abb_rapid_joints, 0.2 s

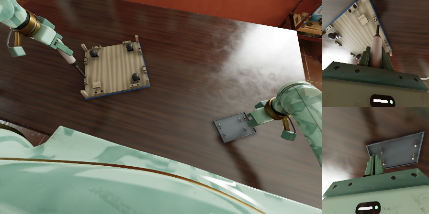R joints 28 41 -32 109 91 -127 49, 420 -277 792, 0 0 -100, -55 84 0, 3. L joints 45 93 -47 110 106 -71 28, 436 486 943, 32 -5 -95, 17 98 0, 30. Torso joints 307. Base. Camera 138 18 1321, 42 13 -90, 29 -96 0
T_ROB_R: MoveAbsJ [28.0,40.8,-31.7,109.4,90.7,-126.8,49.0], vmax, fine, tool0;
T_ROB_R: g_MoveTo 2.6;
T_ROB_L: MoveAbsJ [44.7,93.4,-47.0,109.6,105.5,-71.0,28.1], vmax, fine, tool0;
T_ROB_L: g_MoveTo 29.6;
Set_torso [306.6];
Set_base [0.0,0.0,0.0];

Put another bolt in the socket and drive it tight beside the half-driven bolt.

T_ROB_R: g_MoveTo 5.5;
T_ROB_L: MoveAbsJ [44.8,92.7,-46.7,109.5,105.7,-72.3,28.8], vmax, fine, tool0;
T_ROB_L: g_MoveTo 0.0;
